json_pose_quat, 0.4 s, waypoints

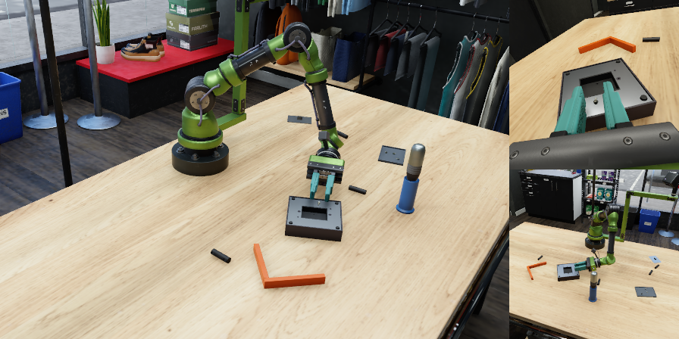R 409 4 55, 39 -89 -24, -92 -40 0, 27. Camera 931 -1023 732, -51 72 -48, 80 60 5
{"arm": {"position": [0.409, 0.004, 0.055], "rotation": [0.338, 0.658, -0.430, 0.517], "gripper": 0.027}}

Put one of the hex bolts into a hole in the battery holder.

{"arm": {"position": [0.411, 0.000, 0.050], "rotation": [0.351, 0.647, -0.446, 0.509], "gripper": 0.020}}
